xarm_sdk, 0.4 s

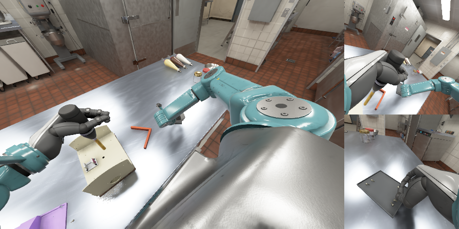R 419 -432 27, 42 -27 -86, -55 -83 -1, 0, tips 19 40 106, 20 53 108, 7 45 64. L 387 -85 378, -31 -92 -24, -94 33 -3, 0, tips 15 -43 123, 21 -48 125, 5 -40 122. Base. Head -48 48. Camera 117 -58 612, 44 -49 -75, -74 -67 0
right.set_servo_cartesian([418.8, -432.2, 27.2, -179.6, -30.2, -33.9])
right.set_gripper_position(0)
right.move_thumb(18.7, 40.4, 106.1)
right.move_index(19.7, 53.1, 107.6)
right.move_middle(6.5, 44.5, 64.3)
left.set_servo_cartesian([387.0, -84.7, 377.5, -171.8, -76.0, -117.3])
left.set_gripper_position(0)
left.move_thumb(15.2, -43.2, 122.7)
left.move_index(21.3, -48.0, 124.5)
left.move_middle(4.8, -40.5, 122.1)
base.move(0.0, 0.0, 0.0)
head.move(-47.8, 48.5)

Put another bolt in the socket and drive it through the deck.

right.set_servo_cartesian([434.1, -408.2, 106.6, -176.3, -40.3, -25.1])
right.move_thumb(19.3, 43.2, 104.8)
right.move_index(19.5, 51.0, 106.2)
right.move_middle(6.5, 44.3, 65.0)
left.set_servo_cartesian([386.6, -84.6, 378.2, -171.8, -75.7, -117.3])
left.move_thumb(27.2, -75.1, 104.7)
left.move_index(17.0, -14.4, 100.7)
left.move_middle(6.0, -33.1, 116.5)
base.move(0.0, 0.2, 0.0)
